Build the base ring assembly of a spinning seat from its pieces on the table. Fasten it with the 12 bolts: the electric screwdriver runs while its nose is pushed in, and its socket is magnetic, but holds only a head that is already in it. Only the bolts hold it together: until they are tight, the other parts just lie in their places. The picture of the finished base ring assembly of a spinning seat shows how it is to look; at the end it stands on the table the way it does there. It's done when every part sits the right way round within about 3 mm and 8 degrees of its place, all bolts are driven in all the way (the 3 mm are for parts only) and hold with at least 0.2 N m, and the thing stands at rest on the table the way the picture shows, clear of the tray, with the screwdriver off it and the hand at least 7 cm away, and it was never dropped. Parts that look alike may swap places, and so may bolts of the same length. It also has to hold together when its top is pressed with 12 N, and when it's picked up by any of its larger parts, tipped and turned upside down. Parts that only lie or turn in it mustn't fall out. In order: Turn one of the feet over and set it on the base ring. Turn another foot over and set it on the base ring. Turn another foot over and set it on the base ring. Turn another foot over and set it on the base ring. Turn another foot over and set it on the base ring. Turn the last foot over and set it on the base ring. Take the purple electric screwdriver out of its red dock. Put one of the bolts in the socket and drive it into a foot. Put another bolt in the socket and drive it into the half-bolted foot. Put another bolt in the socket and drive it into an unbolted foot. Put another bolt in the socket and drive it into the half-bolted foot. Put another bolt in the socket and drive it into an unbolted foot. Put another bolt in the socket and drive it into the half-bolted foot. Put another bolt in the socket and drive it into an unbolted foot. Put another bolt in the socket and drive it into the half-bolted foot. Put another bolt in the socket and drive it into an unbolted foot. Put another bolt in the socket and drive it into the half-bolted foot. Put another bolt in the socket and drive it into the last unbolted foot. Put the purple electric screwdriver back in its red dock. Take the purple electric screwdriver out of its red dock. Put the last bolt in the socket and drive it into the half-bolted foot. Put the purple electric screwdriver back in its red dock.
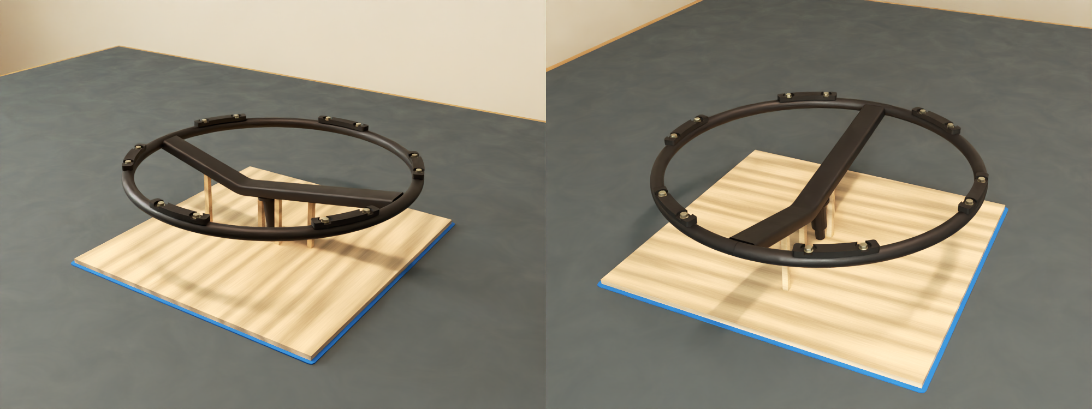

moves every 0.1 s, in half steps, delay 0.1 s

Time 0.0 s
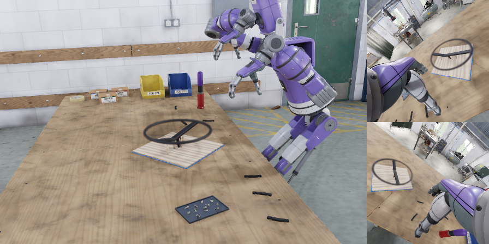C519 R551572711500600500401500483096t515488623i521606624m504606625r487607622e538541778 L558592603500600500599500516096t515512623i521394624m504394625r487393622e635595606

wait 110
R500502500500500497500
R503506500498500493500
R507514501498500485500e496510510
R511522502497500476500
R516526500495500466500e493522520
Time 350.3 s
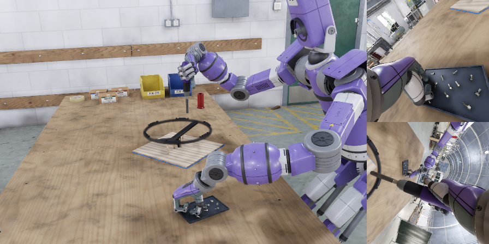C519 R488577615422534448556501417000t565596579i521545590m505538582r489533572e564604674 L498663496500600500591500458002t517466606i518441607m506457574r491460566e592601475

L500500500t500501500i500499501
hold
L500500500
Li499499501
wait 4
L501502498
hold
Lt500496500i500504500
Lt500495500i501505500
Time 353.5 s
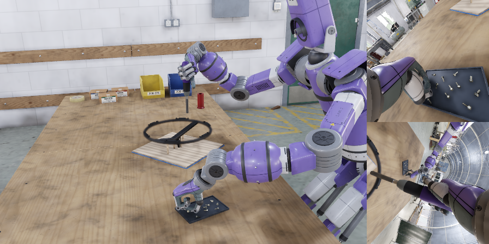C519 R488577615422534448556501417000t565596579i521545590m505538582r489533572e564604674 L499661496500600500591500458000t518461606i520448608m507456564r490458557e592600475

L501492498
hold
hold
hold
hold
hold
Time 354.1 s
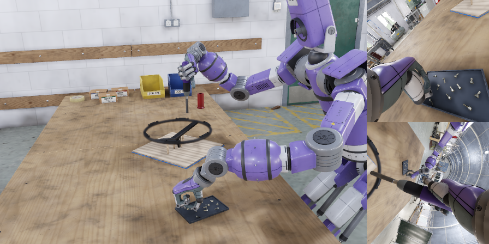C519 R488577615422534448556501417000t565596579i521545590m505538582r489533572e564604674 L499659496500600500591500458000t518461606i520448608m507455563r490457556e592600474

Lt502488493
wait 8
L502496501
L500486500
L500472503500504503500
L501458520499516513500
L504452541497530527500
L509460553498542538500
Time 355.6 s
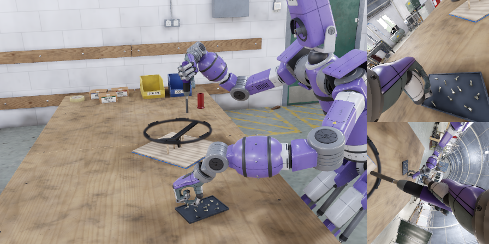C519 R488577615422534448556501417000t565596579i521545590m505538582r489533572e564604674 L498652499493600500587506451000t518461606i520448608m507455563r490457556e595598472

R500498497 L512470559499548544500
R498500485500502494500 L511472560499550547500
R492502469498504490500 L508472560499550547500
R484506443495506482500 L510472562499552547500
R475506422491506476500 L510472562497552546500
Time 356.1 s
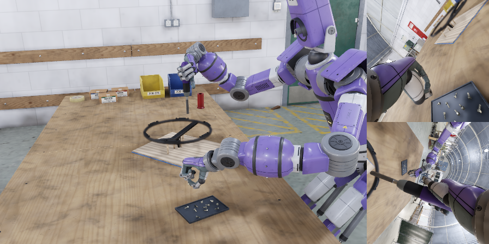C519 R487577611422536449554498416000t565596579i521545590m505538582r489533572e562604670 L500644515457590508551532420000t518461606i520448608m507455563r490457556e602604471

R468506406490508472500i500498493 L508474566499552547500
R465504403493510472500 L507476568499552547500
R462502400495510472500 L507476565497552546500e484536534
R462504398497510473500m500501491r499502493 L507472562496552547500
R464506396500510476500 L507472559497552548500
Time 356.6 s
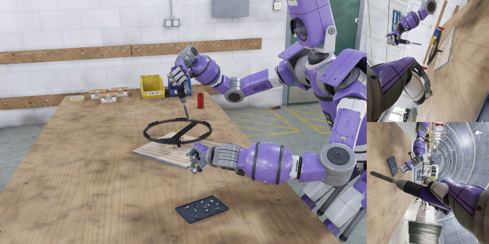C519 R478580587429551451545480413000t565596579i521545590m505538582r489532572e551600653 L501636533433567533495540408000t518461606i520448608m507455563r490457556e599614478

R464508396501510477500 L507474562497552548500
R467508399504512480500i500498492r500502493 L502476558497550546500
R469508399506512484500m500501491 L499476555497546543500
R474508405506510487500 L498484541499534531500
R479510415506510490500r500502493 L499488528498522520500
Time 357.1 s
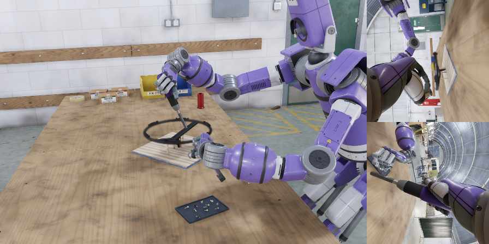C519 R470583561435564459533475409000t565596579i521544590m505537581r489532571e544591633 L502628549432540562443525422000t518461606i520448608m507455563r490457556e589617490

R494520444505508491500m500501491 L499494513499510510500i502512491
R508530467 L500496506499504504500
R514532491r500502493
R514526499i500498492m500501491
R510514501
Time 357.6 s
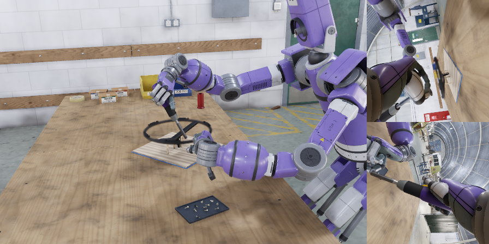C519 R470589550436568464528476407000t565596579i521544589m505537581r489531570e544594628 L502627551434536566436521426000t518461606i520448608m507455563r490457556e587617491

hold
Rm500501491r500502493
hold
hold
Rr500502493
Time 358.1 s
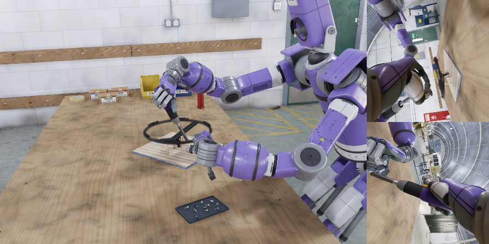C519 R471591550436568464528476407000t565596579i521543589m505536580r489531569e545594628 L502627551434536566436521426000t518461606i520448608m507455563r490457556e587617491

Rm500501491
hold
Ri500498492r500502493 Lt502488494
hold
Rm500501491
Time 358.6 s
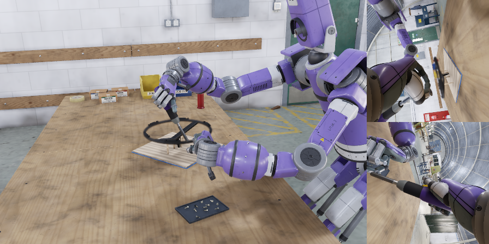C519 R471591550436568464528476407000t565596579i521543589m505536580r489530569e545594628 L502627551434536566436521426000t518461606i520448608m507455563r490457556e587617491

Rr500502493
Rm500501490
hold
Rr500502493
Ri501498492
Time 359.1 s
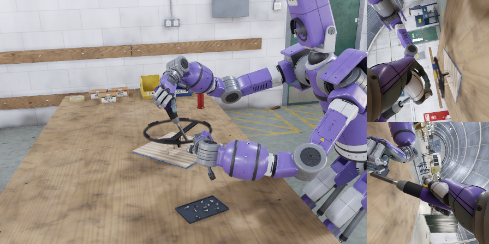C519 R471591550436568464528476407000t565596579i521542589m505535580r489530568e545594628 L502627551434536566437521426000t518460606i520448608m507455563r490457556e587617491

hold
Rr500503493 L493494502
L487488502500500503500e489488501
L487484502
L492484501499500502500
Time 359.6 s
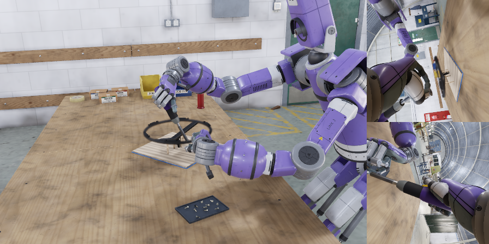C519 R471591550436568464528476407000t565596579i521542589m505535579r489529568e545594628 L500625552434535566436520426000t518460606i520448608m507455563r490457556e585615491

L496486502
L499490502
hold
hold
L500498500
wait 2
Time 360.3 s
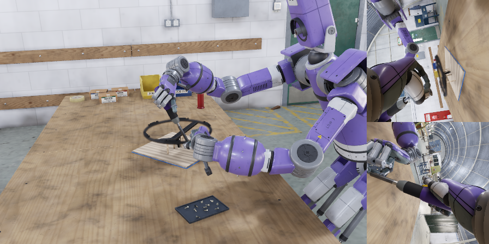C519 R471591550437568464528476407000t565596579i521542589m505535579r489529568e545594628 L499623552434535566436520426000t518460606i520448608m507455563r490457556e585614491

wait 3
L499498502
L499498504496492502500
L499498504490482502500
L502498501487476502500
L503498500486472504500i502512491
L501500498486470504500
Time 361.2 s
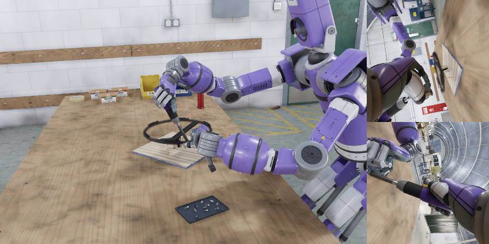C519 R471591550437568464528476407000t565596579i521541589m505535579r489529568e545594628 L498623552425538554446514417000t518461607i520449608m507455563r490457556e590615487

L500500500486472504500
L502500501487478502500
L502500501493484502500e512488481
L501500498496490502500
Ri500498491 Lt501488493i502511493
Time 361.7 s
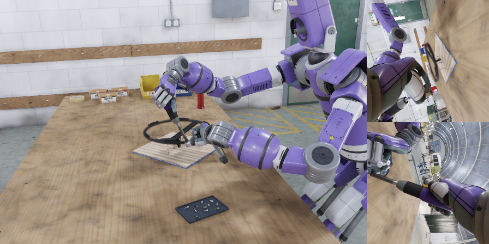C519 R471591550436568464528476407000t565596579i521541589m505535579r489529568e545594628 L498623551416541535463504407000t519459606i520450607m507455563r490457556e593613482

Rm500502490 L502500501t500491495i501508495
Lm500500501r500500501
Rr499503493 Lr500501501
L500502500t500494496i500505496m500500502r500501502
Lt500493496m500500502
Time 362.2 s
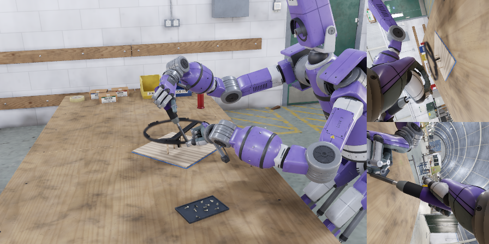C519 R471591550436568464528476407000t565596579i521541588m505535579r489529567e545594628 L498623551415541533465503406000t519459606i521450607m507455564r490457557e594613481

Rr500503493 Li501506496
Lt500496497i501503498m500500502r500501502
Lt500503499i500496500m500500502r500501505
Lt500507500i499490501m500502505r500502507
Rr500503493 Lt499508500i498490501m500501508r500501506
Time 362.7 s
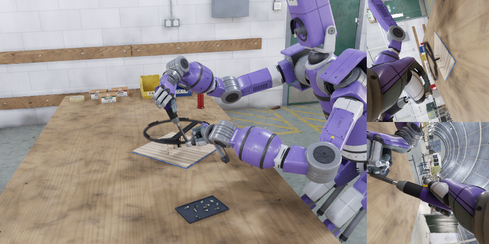C519 R471591550436568464528476407000t565596579i521541588m505534579r489529567e545594628 L498623551415541533465503407000t518461606i519446607m507456568r490459563e594613481

Lt499506501m500500506
Lm500500502
Lm500500501
hold
hold
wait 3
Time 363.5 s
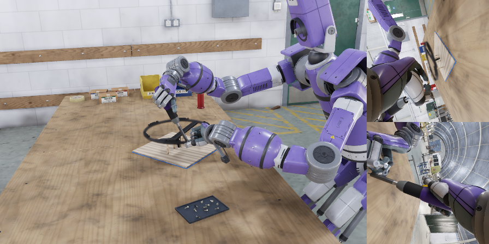C519 R471591550436568464528476407000t565596579i521541588m505534579r489529567e545594628 L498623551415541533465503407004t517467606i518439608m507457574r490460566e594613481

hold
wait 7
R499494502 L503498500
R497490500 L510498498
R493482502 L517496493
R490474505 L523494489501500498500
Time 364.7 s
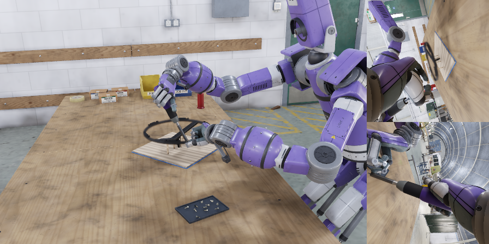C519 R470590550436568464528476407000t565596579i521541588m505534579r489529567e544594628 L500623551415541534465503407004t517467606i518439608m507457574r490460566e594613481

R496474520503500505500 L524490484505494494500t500499500
R506486542504500514500 L520482483512484486500
R515492571506500524500 L511474478521472476500
R520494595508500531500 L506468476529462467500
R525496605509500535500 L501464472533456462500
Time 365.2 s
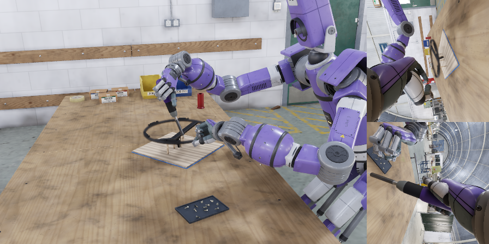C519 R471585564426558466531485406000t565596579i521541588m505534579r489529567e546597639 L504618545417550524484521403003t517466606i518439608m507457574r490460566e601609474

R526502610511500536500 L499464467536454459500
R522506605509498535500e545534598 L499466459537454458500
R517512592508498531500 L499472446537452458500
R513522564506500521500 L500480431536452459500
R506536532 L501484421536454459500
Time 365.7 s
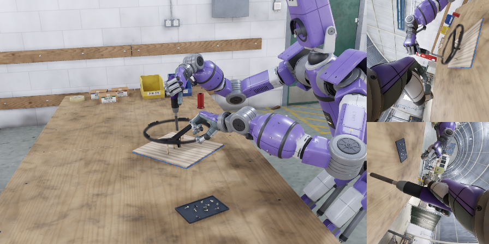C519 R476587588413537469534500406000t565596579i521541588m505534579r489529567e557606661 L505611533432573512535546418003t517466606i518439608m507457574r490460566e605602468

R504540511m500502490r500503493 L501490411537452458500
R502530501501500498500 L500500406537452458500
R501514498 L498516408536452459500e523480486
R501506498 L497530415534454461500
L497550425533454460500
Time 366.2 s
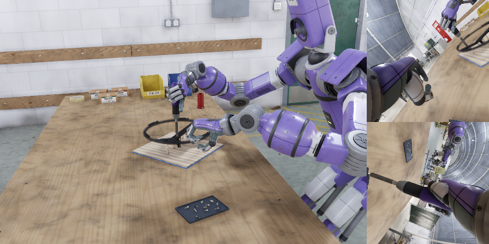C519 R476593589412536469534501406000t565596579i521541588m505534578r489529566e560609663 L505613510457589515578545458003t517466606i518439608m507457574r490460566e611598464

L497574436534454458500
L498588451534456461500
L499596459532458464500
R500498500 L498600466529460464500
L500602470528460466500
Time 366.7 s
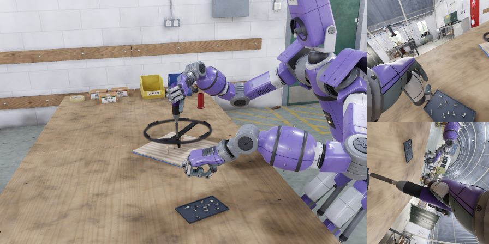C519 R476593589412536469533501406000t565596579i521541588m505534578r489529566e560609663 L505636497480593530598520503003t517466606i518439608m507457574r490460566e611603466

L501598477524466470500
L502584483517474478500
L499564489511484488500
L500546494
R500498500500500500500 L500530497501498498500
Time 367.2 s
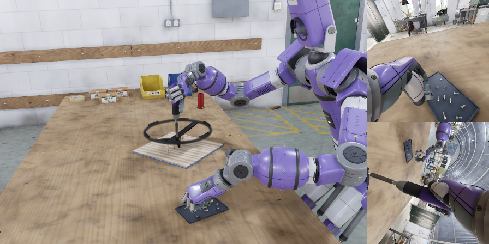C519 R476593589412537469533501406000t565596579i521541588m505534578r489529566e560609663 L506656494489590541597501524003t517466606i518439608m507457574r490460566e609610471

Le497498497
hold
hold
hold
hold
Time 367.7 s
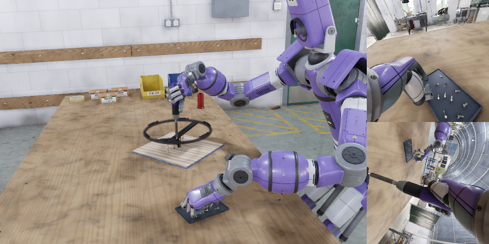C519 R476593589412536469533501406000t565596579i521541588m505534578r489529566e560610663 L506657493489591541597500524003t517466606i518439608m507457574r490460566e609610470

hold
hold
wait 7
R503502500
R504508498
R504510498
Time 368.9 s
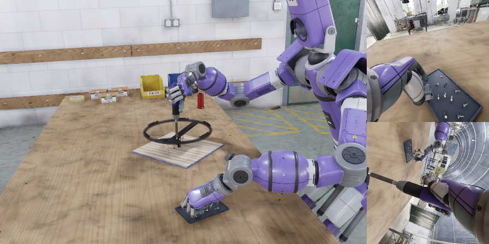C519 R476594589412536469533501406000t565596579i521541588m505534578r489529566e560610663 L506657493489591541597500524003t517466606i518439608m507457574r490460566e609610470

R501506498
R501502498
R500502497
hold
R501502498
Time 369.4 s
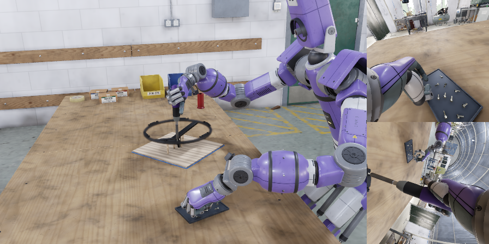C519 R476596588412536469533501406000t565596579i521541588m505534578r489529566e560611663 L506657493489591541597500524003t517466606i518439608m507457574r490460566e609610470

hold
R502502501
hold
R500504500r500503493
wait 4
R500502500
R500498500
R501494498
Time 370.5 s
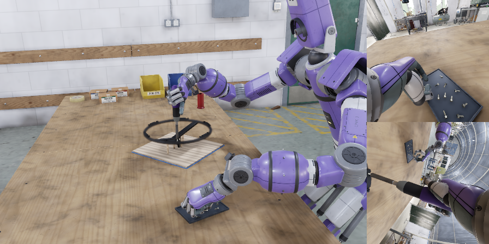C519 R476596588412536469534502406000t565596579i521540588m505534578r489528566e560611663 L506657493489591541597500524003t517466606i518439608m507457574r490460566e609610470

R501492498
hold
R500496503
hold
hold
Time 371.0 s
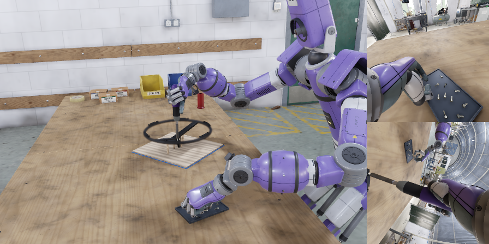C519 R476595588412536469533501406000t565596579i521540588m505534578r489528566e560611663 L506657493489591541597500524003t517466606i518439608m507457574r490460566e609610470

R502500501
hold
R500502500
R500502500
hold
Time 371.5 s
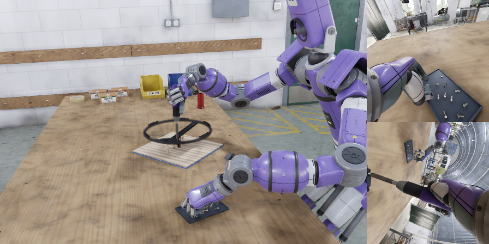C519 R476596588412536469533501406000t565596579i521540588m505534578r489528566e561611663 L506657493489591541597500524003t517466606i518439608m507457574r490460566e609610470

hold
R502498501
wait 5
R500502500
hold
hold
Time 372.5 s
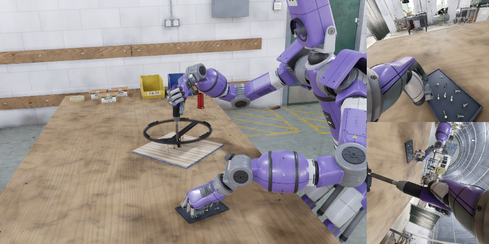C519 R476596589412536469533501406000t565596579i521540588m505534578r489528566e561611663 L506657493489591541597500524003t517466606i518439608m507457574r490460566e609610470

hold
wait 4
R500500500
R500502500
hold
R501502498
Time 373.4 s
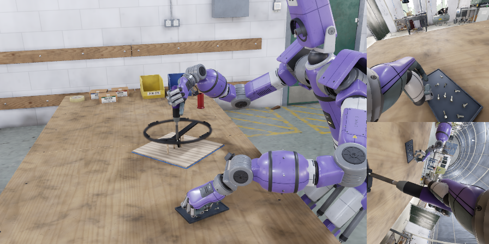C519 R476596589412536469533501406000t565596579i521540588m505534578r489528566e561611663 L506657493489591541597500524003t517466606i518439608m507457574r490460566e609610470

hold
R500502500
R502502501
R502502501
hold
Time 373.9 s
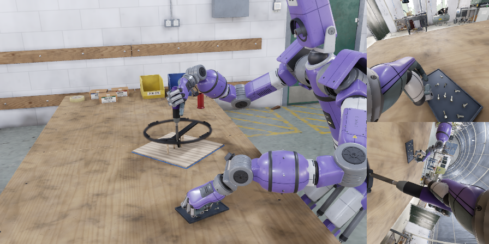C519 R476597589412536469533501406000t565596579i521540588m505534578r489528566e561612663 L506657493489591541597500524003t517466606i518439608m507457574r490460566e609610470

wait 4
R500500500
R500498500
R500494500
R500492500
hold
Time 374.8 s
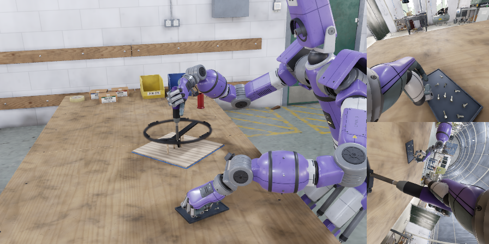C519 R476597589412536469533502406000t565596579i521540588m505534578r489528566e561611663 L506657493489591541597500524003t517466606i518439608m507457574r490460566e609610470

hold
R501500498
hold
R500502500
R500502503
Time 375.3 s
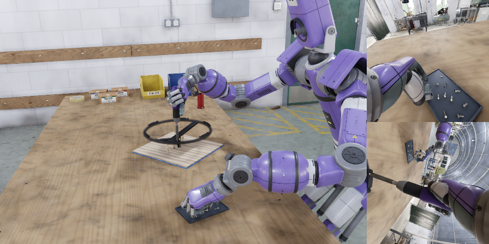C519 R476597588412536469533501406000t565596579i521540588m505534578r489528566e561611663 L506657493489591541597500524003t517466606i518439608m507457574r490460566e609610470

R500504503
hold
hold
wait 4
R500500500
R500496500
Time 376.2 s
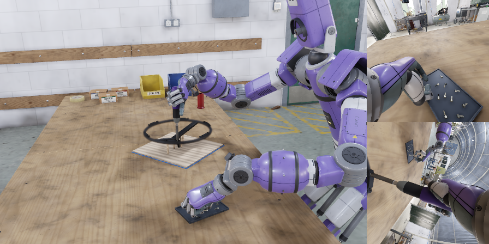C519 R476597589412536469533501406000t565596579i521540588m505534578r489528566e561611663 L506657493489591541597501524003t517466606i518439608m507457574r490460566e609610470

hold
R500494503
hold
R500496500
hold
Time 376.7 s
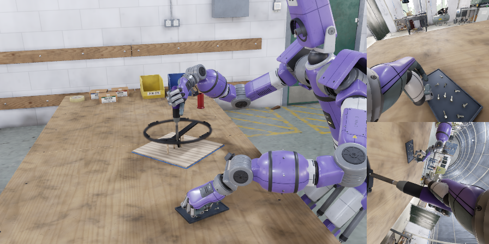C519 R476597589412536469533501406000t565596579i521540588m505534578r489528566e561611663 L506657493489591541597500524003t517466606i518439608m507457574r490460566e609610470

R501500498
hold
R502502501
R500502500
hold
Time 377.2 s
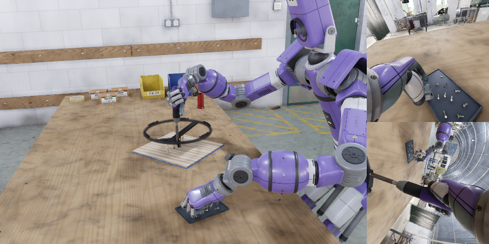C519 R476597589412536469533501406000t565596579i521540588m505534578r489528566e561611663 L506657493489591541597501524003t517466606i518439608m507457574r490460566e609610470

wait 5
R500500500
R500494500
hold
R501492498
R504496498
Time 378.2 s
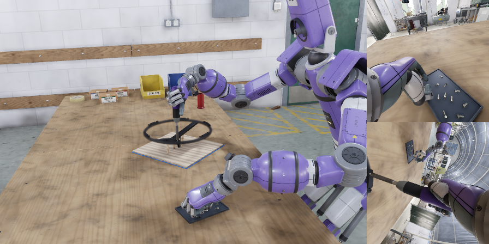C519 R476597589412536469534502406000t565596579i521540588m505534578r489528566e561611663 L506657493489591541597500524003t517466606i518439608m507457574r490460566e609610470

R503498500
R502502501
hold
R500502500
R500502500
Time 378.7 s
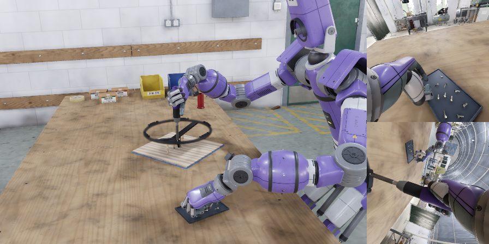C519 R477597589412536469533501406000t565596579i521541588m505534578r489528566e561611663 L506657493489591541597500524003t517466606i518439608m507457574r490460566e609610470

hold
R500500500
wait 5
R498504499
R497508497
R497510497
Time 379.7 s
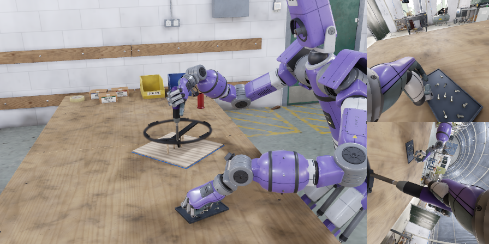C519 R476597589412536469533501406000t565596579i521540588m505534578r489528566e561612663 L506657493489591541597501524003t517466606i518439608m507457574r490460566e609610470

R496512499
R497512500
hold
R500510500
hold
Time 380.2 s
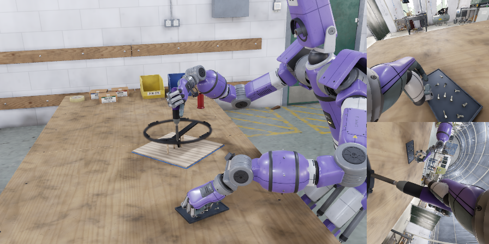C519 R476598588412537469534501406000t565596579i521540588m505534578r489528566e561612663 L506657493489591541597501524003t517466606i518439608m507457574r490460566e609610470

hold
R497510500r500503493
R498510499
hold
hold
